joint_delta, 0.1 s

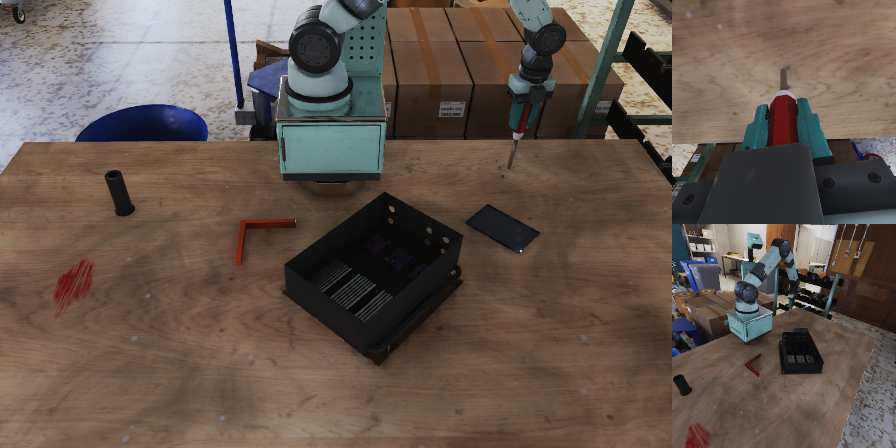R joints -83 41 6 101 -7 38 84, 22 466 176, 0 0 -100, 15 -99 0, 27. Camera 1176 1 897, -74 1 -67, 1 100 0

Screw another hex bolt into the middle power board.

R494522498494497484502473
